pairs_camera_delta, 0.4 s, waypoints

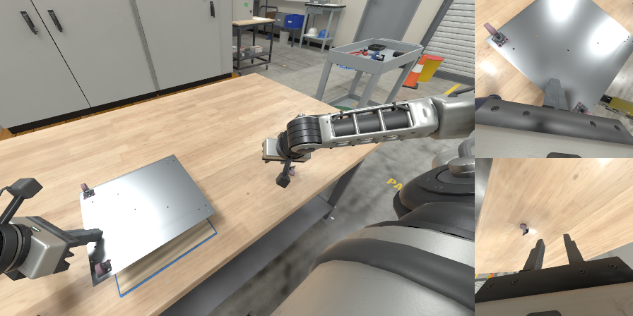R 114 5 581, -8 24 97, -100 -6 -7, 38. L -292 157 392, 23 24 94, 92 28 -29, 0. Base. Head -36 43. Camera 510, 0 -74 -68

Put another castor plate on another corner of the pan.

R: position x=+70 y=+8 z=+28 rotation rx=+13.7 ry=-1.5 rz=-7.9 grip=+10 | L: position x=+0 y=+4 z=+3 rotation rx=-0.4 ry=+0.1 rz=+0.0 | base forward=+0 left=+0 turn_left=+0.0
